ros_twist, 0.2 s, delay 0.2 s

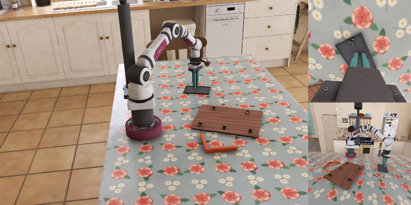R 310 413 28, 0 1 -100, 74 67 1, 11. Camera 45 -1306 819, 1 89 -46, 100 -4 -7

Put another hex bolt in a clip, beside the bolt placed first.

twist: {linear: {x: 0.000, y: 0.000, z: 0.021}, angular: {x: 0.03, y: 0.02, z: -0.02}}
gripper: {position: 0.011}
